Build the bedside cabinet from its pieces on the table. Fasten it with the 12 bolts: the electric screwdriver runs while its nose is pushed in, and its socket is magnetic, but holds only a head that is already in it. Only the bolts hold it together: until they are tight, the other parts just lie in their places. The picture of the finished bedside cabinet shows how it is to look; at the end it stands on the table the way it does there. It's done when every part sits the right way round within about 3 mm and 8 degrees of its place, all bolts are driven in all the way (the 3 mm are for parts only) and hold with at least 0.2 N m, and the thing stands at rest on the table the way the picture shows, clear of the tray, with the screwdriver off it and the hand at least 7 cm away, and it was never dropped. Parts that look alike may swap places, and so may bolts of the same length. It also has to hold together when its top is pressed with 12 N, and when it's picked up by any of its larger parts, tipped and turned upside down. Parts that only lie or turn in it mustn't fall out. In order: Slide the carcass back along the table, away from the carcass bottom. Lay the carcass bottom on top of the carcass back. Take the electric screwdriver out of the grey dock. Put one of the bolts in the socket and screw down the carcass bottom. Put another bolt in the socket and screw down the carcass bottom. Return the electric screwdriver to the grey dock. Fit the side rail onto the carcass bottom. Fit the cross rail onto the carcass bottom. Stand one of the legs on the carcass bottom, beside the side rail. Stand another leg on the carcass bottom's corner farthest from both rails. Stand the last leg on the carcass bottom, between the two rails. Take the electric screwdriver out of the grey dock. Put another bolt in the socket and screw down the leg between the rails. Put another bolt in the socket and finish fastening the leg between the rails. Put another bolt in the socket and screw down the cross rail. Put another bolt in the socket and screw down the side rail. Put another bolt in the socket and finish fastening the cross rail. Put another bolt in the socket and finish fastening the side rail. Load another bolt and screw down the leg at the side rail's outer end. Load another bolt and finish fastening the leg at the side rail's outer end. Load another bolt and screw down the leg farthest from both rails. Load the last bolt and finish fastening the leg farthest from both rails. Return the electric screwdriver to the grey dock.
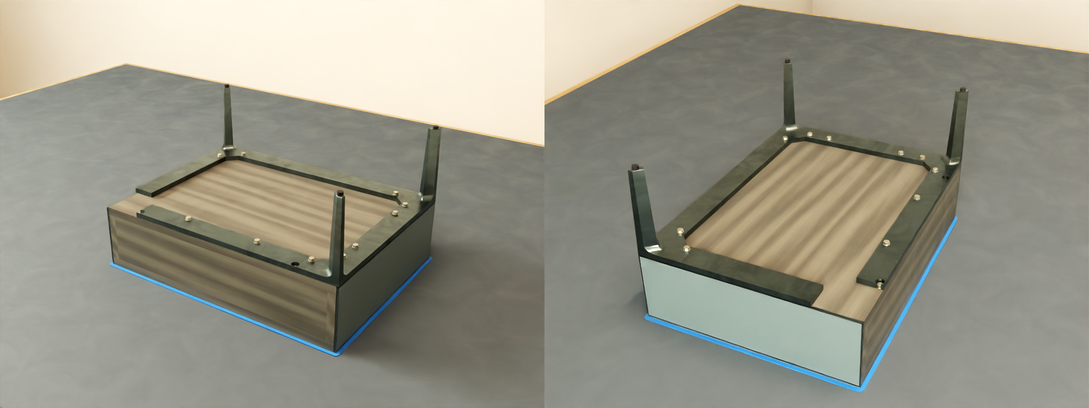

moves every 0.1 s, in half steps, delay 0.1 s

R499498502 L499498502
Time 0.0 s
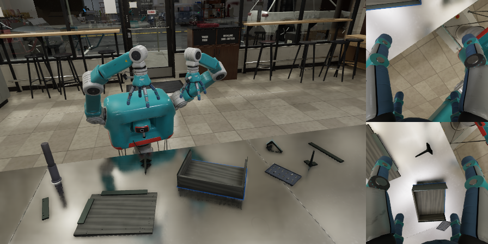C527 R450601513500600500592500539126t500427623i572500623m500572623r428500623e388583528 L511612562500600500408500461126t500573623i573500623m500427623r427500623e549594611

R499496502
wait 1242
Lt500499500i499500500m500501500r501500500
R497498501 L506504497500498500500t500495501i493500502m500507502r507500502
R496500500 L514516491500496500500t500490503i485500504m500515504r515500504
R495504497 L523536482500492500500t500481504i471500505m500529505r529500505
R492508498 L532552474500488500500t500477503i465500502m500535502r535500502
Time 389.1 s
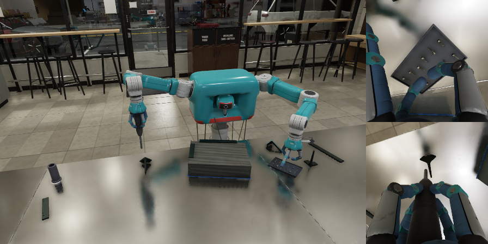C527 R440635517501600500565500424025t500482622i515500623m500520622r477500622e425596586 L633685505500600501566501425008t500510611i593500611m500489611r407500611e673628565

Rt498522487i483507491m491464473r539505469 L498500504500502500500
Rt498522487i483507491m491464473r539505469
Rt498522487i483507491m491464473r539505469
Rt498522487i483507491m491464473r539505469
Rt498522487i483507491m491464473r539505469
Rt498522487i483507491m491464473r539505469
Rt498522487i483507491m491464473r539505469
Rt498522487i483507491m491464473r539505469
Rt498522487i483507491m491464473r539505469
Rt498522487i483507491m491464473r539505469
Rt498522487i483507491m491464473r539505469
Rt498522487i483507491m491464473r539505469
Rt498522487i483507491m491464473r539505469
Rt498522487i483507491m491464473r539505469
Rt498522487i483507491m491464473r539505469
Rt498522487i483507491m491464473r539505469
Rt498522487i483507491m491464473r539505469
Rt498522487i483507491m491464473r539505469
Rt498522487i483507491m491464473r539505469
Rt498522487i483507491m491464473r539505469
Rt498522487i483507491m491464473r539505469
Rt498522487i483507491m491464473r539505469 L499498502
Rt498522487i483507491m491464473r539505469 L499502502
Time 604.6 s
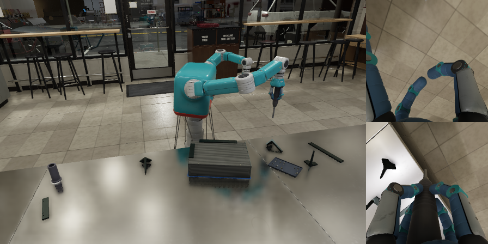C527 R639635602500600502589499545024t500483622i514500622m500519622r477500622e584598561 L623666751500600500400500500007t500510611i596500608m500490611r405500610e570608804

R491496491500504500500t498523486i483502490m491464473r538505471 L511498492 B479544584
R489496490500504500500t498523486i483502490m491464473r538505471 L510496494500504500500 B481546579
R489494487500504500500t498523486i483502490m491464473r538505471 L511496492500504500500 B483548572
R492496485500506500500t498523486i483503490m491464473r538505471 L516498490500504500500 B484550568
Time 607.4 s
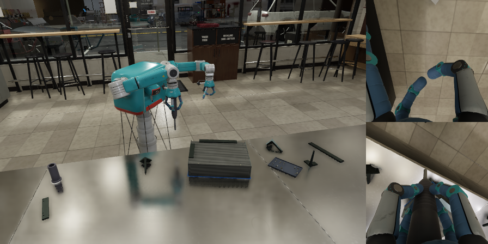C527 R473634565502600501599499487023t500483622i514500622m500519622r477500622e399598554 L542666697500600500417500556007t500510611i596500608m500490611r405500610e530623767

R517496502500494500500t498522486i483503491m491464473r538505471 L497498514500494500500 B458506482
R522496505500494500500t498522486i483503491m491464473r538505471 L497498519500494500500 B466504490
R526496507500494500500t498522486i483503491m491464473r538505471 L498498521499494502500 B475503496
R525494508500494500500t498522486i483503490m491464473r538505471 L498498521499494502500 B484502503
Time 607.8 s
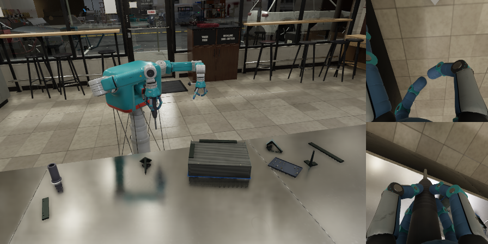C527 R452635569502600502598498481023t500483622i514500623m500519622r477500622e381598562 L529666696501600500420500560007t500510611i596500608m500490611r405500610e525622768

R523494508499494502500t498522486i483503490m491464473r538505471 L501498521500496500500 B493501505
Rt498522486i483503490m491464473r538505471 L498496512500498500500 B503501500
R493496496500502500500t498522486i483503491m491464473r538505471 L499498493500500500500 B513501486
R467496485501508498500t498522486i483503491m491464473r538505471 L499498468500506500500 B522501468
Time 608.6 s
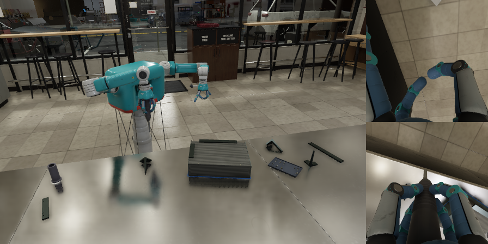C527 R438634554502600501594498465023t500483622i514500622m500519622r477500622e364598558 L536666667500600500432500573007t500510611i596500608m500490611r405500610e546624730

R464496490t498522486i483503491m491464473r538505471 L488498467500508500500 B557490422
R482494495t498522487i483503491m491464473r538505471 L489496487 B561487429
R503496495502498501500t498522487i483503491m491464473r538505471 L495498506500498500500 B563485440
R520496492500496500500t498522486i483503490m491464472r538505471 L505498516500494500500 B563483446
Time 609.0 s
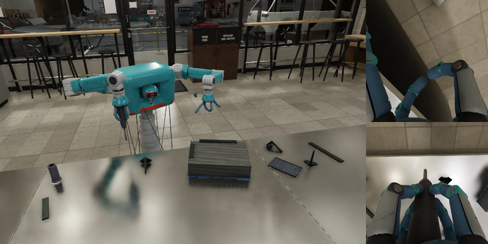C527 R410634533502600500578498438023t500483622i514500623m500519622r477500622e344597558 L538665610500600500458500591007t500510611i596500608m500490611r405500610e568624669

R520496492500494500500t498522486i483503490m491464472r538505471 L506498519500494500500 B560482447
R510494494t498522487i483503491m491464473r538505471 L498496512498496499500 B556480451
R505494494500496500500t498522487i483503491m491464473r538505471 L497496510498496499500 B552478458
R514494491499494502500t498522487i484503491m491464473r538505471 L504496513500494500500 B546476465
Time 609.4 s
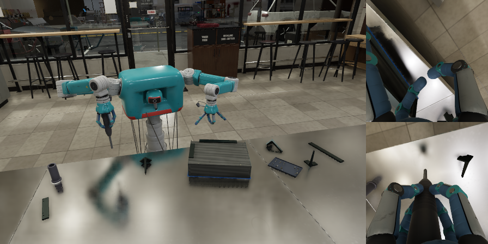C527 R397635514503600501565499424023t500483622i514500623m500519622r477500622e338598554 L536666566500600500475500597007t500510611i596500608m500490611r405500610e579624619

R517494489499494502500t498522487i483503491m491464473r538505471 L507496517500494500500 B539475473
R519494490498494499500t498522487i483503491m491464473r538505471 L509496523500494500500 B532474482
R523494490498492499500t498522487i483503491m491464473r538505471 L513494527500492500500 B523472492
R529492488498492499500t498522487i483503491m491464473r538505471 L518494530500490500500 B513471503
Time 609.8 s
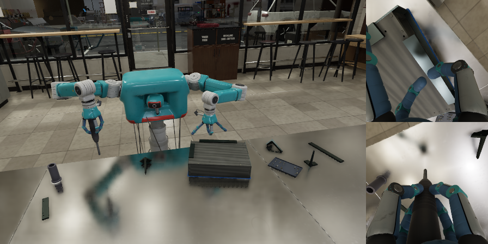C527 R388635503502600500558499419023t500483622i514500623m500519622r477500622e336598550 L532666542500600500484500599007t500510611i596500608m500490611r405500610e581624594

R536492487500490500500t498522486i483503490m491464472r538505471 L524496533498490499500 B505470515
R538492488500490500500t498522486i483503490m491464472r538505471 L524496533498492499500
R529494492t498522487i483503491m491464473r538505471 L517498520500494500500
R496496503497502501500t498522487i484503491m491464473r538505471 L496496498500500500500
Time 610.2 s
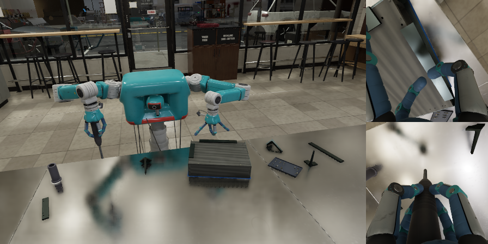C527 R399634494502600501565499424023t500483622i514500623m500519622r477500622e346599539 L539666546500600500475500597007t500510611i596500608m500490611r405500610e587622599

R468496510498506499500t498522487i484503491m491464473r538505471 L481496484500506500500
R473496513500506500500t498522486i483503490m491464472r538505470 L483496485500506500500
R490494511t498522486i483503490m491464472r538505470 L494498495
R500494504500500500500t498522487i484503491m491464473r538505471
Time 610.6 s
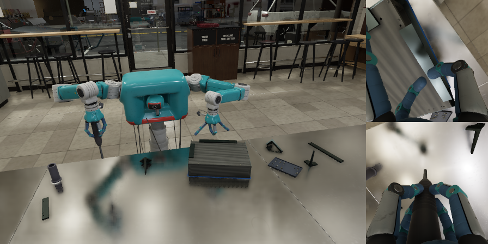C527 R394635496502600500562499422023t500483622i514500623m500519622r477500622e341599543 L536666543500600500479500598007t500510611i596500608m500490611r405500610e585623594

R503494499t498522487i484503491m491464473r538505471 L502498505
R505496498t498522487i484503491m491464473r538505471 L503498506
R501496503t498522486i484503490m491464472r538505470 L500498500 B500500500
Rt498522486i484503490m491464472r538505470
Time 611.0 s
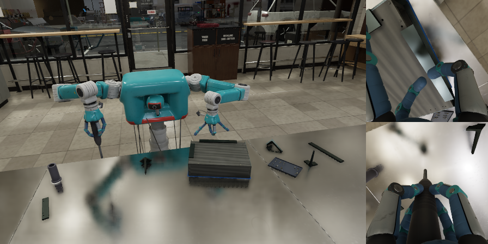C527 R394635496502600500562499422023t500483622i514500623m500519622r477500622e341599543 L536666543500600500479500598007t500510611i596500608m500490611r405500610e585623595

Rt498522487i484503491m491464473r538505471 L497496501
Rt498522487i484503491m491464473r538505471
R501494503t498522487i484503491m491464473r538505471
Rt498522487i484503491m491464473r538505471
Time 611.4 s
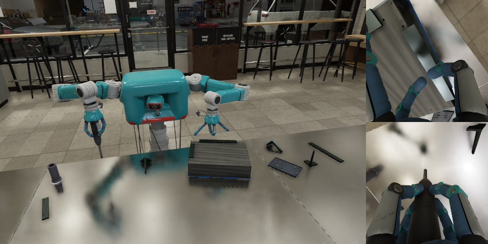C527 R394635497502600500562499422023t500483622i514500622m500519622r477500622e341599543 L536666543500600500479500598007t500510611i596500608m500490611r405500610e585623594

Rt498522487i484503491m491464473r538505471
Rt498522487i484503491m491464473r538505471
Rt498522487i484503491m491464473r538505471
Rt498522487i484503491m491464473r538505471
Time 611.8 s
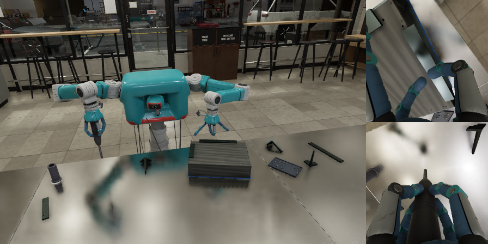C527 R394635496502600500562499422023t500483622i514500622m500519622r477500622e341599543 L536666543500600500479500598007t500510611i596500608m500490611r405500610e585623594

Rt498522487i484503491m491464473r538505471
Rt498522487i484503491m491464473r538505471
Rt498522487i484504491m491464473r538505471
Rt498522487i484504491m491464473r538505471
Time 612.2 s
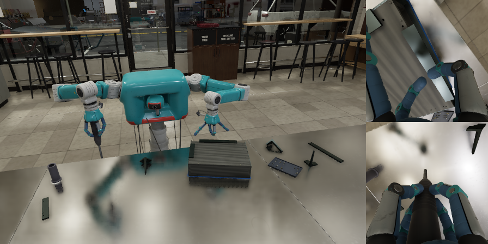C527 R394635496502600500562499422023t500483622i514500622m500519622r477500622e341599543 L536666543500600500479500598007t500510611i596500608m500490611r405500610e585623594

Rt498522486i484504491m491464472r538505470
Rt498522486i484504491m491464472r538505470
Rt498522487i484504491m491464473r538505471
Rt498522487i484504491m491464473r538505471
Rt498522487i484504491m491464473r538505471
Rt498522486i484504491m491464472r538505470
Rt498522486i484504491m491464472r538505470
Rt498522486i484504491m491464472r538505470
Rt498522487i484504491m491464473r538505471
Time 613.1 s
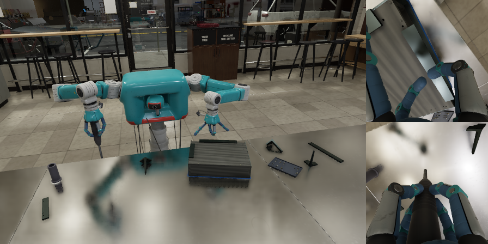C527 R394635496502600500562499422023t500483622i514500622m500519622r477500622e341599543 L536666543500600500479500598007t500510611i596500608m500490611r405500610e585623594

Rt498522487i484504491m491464473r538505471
Rt498522487i484504492m491464473r538505471
Rt498522486i484504491m491464472r538505470
Rt498522486i484504491m491464472r538505470
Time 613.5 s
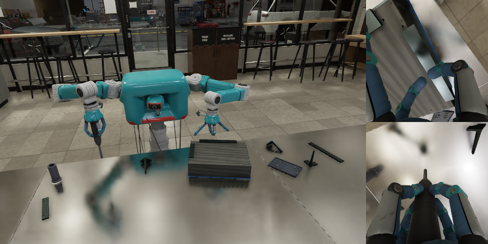C527 R394635496502600500562499422023t500483622i514500623m500519622r477500622e341599543 L536666543500600500479500598007t500510611i596500608m500490611r405500610e585623594

Rt498522487i484504491m491464473r538505471
Rt498522487i484504491m491464473r538505471
Rt498522487i484504491m491464473r538505471
Rt498522487i484504491m491464473r538505471
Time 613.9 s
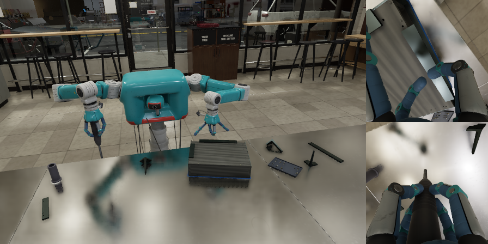C527 R394635496502600500562499422023t500483622i514500622m500519622r477500622e341599543 L536666543500600500479500598007t500510611i596500608m500490611r405500610e585623594

Rt498522487i484504491m491464473r538505471
Rt498522487i484504491m491464473r538505471
Rt498522486i484504491m491464472r538505470
Rt498522486i484504491m491464472r538505470
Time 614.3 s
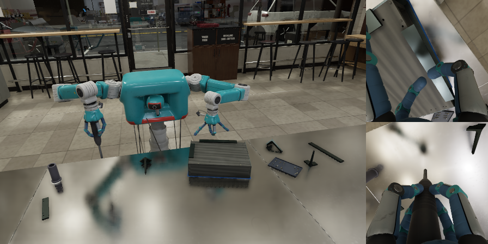C527 R394635496502600500562499422023t500483622i514500622m500519622r477500622e341599543 L536666543500600500479500598007t500510611i596500608m500490611r405500610e585623594

Rt498522487i484504491m491464473r538505471
Rt498522487i484504491m491464473r538505471
Rt498522487i484504491m491464473r538505471
Rt498522486i484504491m491464472r538505470
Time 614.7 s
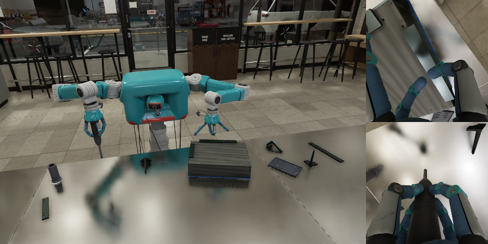C527 R394635496502600500562499422023t500483622i514500622m500519622r477500622e341599543 L536666543500600500479500598007t500510611i596500608m500490611r405500610e585623594

Rt498522486i484504491m491464472r538506470
Rt498522487i484504491m491464473r538506471
Rt498521487i484504491m491464473r538506470
Rt498521487i484504491m491464473r538506470
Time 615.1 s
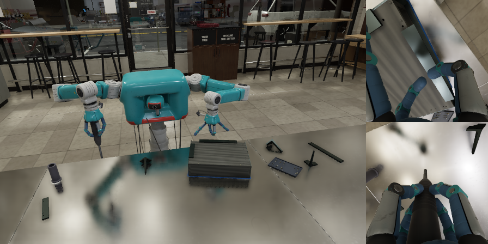C527 R394635496502600500562499422023t500483622i514500622m500519622r477500622e341599543 L536666543500600500479500598007t500510611i596500608m500490611r405500610e585623594

R501488503t498521486i484504491m491464472r538506470
R500476504t498522486i484504491m491464472r538506470
R491466504t498521487i484504491m491464473r538506470
R471462499t498521487i484504491m491464473r538506470
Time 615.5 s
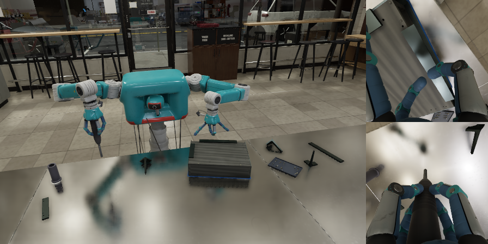C527 R394632497502600500562499422023t500483622i514500622m500519622r477500622e341598543 L536666543500600500479500598007t500510611i596500608m500490611r405500610e585623594

R445472496t498521487i484504491m491464473r538506470
R417492495t498521487i484504491m491464473r538506470
R400506493t498521487i484504491m491464473r538506470
R400508493t498521487i484504491m491464473r538506470
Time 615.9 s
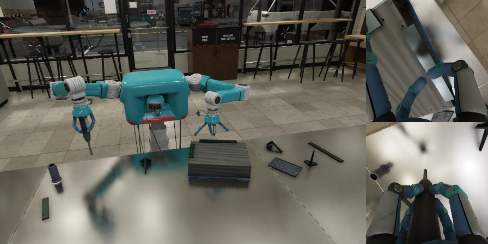C527 R377629495503600500562499422023t500483622i514500622m500519622r477500622e334598549 L536666543500600500479500598007t500510611i596500608m500490611r405500610e585623594

R404508493t498521487i484504491m491464473r538506470
R405508496t498521487i484504491m491464473r538506470
R401508496t498521487i484504491m491464472r538506470e470498532
R398508492t498521487i484504491m491464472r538506470
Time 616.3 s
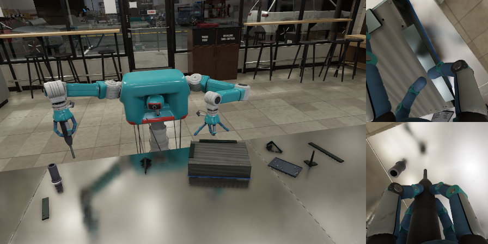C527 R355632493503600500562499422023t500483622i514500622m500519622r477500622e326599556 L536666543500600500479500598007t500510611i596500608m500490611r405500610e585623594

R402508489t498521487i484504491m491464473r538506470
R406506490t498521487i484504491m491464473r538506470
R422500493t498521487i484504491m491464472r538506470
R445496498t498521487i484504491m491464472r538506470
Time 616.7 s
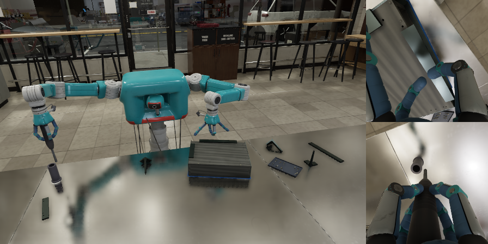C527 R335635490503600500562499422023t500483622i514500622m500519622r477500622e323600559 L536666543500600500479500598007t500510611i596500608m500490611r405500610e585623595

R469494499t498521487i484504491m491464472r538506470
R488494501t498521487i484504491m491464473r538506470
Rt498521487i484504491m491464473r538506470
Rt498521487i484504491m491464472r538506470
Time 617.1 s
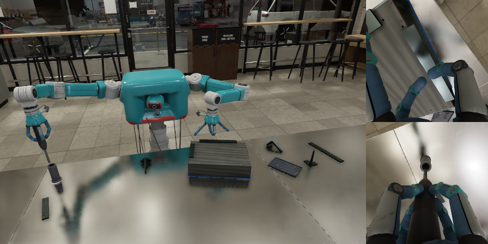C527 R331635490502600500562499422023t500483622i514500622m500519622r477500622e323600559 L536666543500600500479500598007t500510611i596500608m500490611r405500610e585623595

Rt498521487i484504491m491464472r538506470
Rt498521487i484504491m491464473r538506470
Rt498521487i484504491m491464473r538506470
Rt498521487i484504491m491464472r538506470
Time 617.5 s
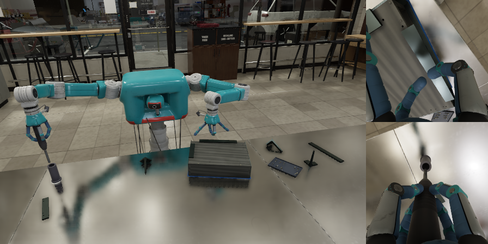C527 R331635490502600500562499422023t500483622i514500622m500519622r477500622e323600559 L536666543500600500479500598007t500510611i596500608m500490611r405500610e585623595

Rt498521487i484505491m491464472r538506470
Rt498521487i484505491m491464473r538506470
Rt498521487i484505491m491464473r538506470
Rt498521487i484505491m491464472r538506470
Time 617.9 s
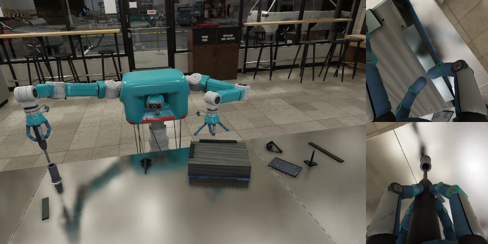C527 R331635490502600500562499422023t500483622i514500622m500519622r477500622e323600559 L536666543500600500479500598007t500510611i596500608m500490611r405500610e585623595

Rt498521487i484505491m491464472r538506470
Rt498521487i484505491m491464472r538506470
Rt498521487i484505491m491464473r538506470
Rt498521487i484505491m491464473r538506470
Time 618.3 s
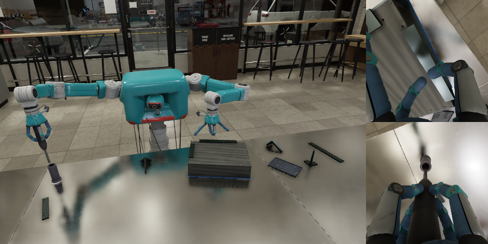C527 R331635490502600500562499422023t500483622i514500622m500519622r477500622e323600559 L536666543500600500479500598007t500510611i596500608m500490611r405500610e585623595

Rt498521487i484505491m491464472r538506470
Rt498521487i484505491m491464472r538506470
Rt498521487i484505491m491464472r538506470
Rt498521487i484505491m491464473r538506470
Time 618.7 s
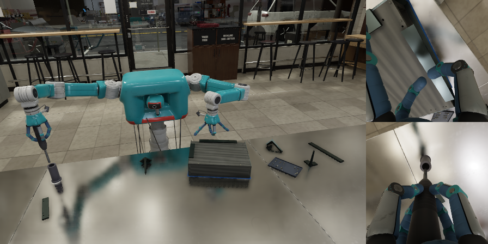C527 R331635490502600500562499422023t500483622i514500622m500519622r477500622e323600559 L536666543500600500479500598007t500510611i596500608m500490611r405500610e585623595

Rt498521487i484505491m491464473r538506470
Rt498521487i484505491m491464472r538506470
Rt498521487i484505491m491464472r538506470
Rt498521487i484505491m491464472r538506470
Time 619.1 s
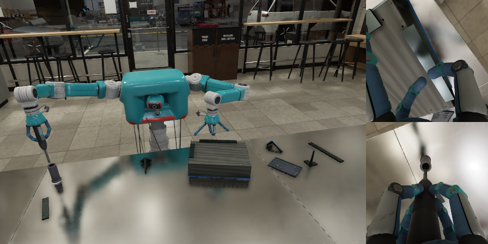C527 R331635490502600500562499422023t500483622i514500622m500519622r477500622e323600559 L536666543500600500479500598007t500510611i596500608m500490611r405500610e585623595

Rt498521487i484505491m491464473r538506470
Rt498521487i484505491m491464473r538506470
Rt498521487i484505491m491464472r538506470
Rt498521487i484505491m491464472r538506470
